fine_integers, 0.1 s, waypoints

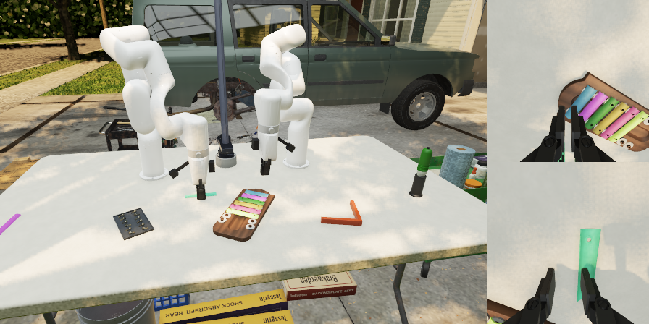R 313 -133 799, 0 0 -100, -100 0 0, 34. L 308 114 871, 0 -4 -100, 100 0 0, 8. Camera 1308 -144 1360, -90 16 -41, 17 99 0
31251,-13273,79866,-22164,22252,-50,3372,30759,11432,87050,21999,21999,-480,761

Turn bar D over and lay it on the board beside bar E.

29371,-13347,79662,-22203,22331,59,3216,30759,11390,87055,22101,21963,-539,931
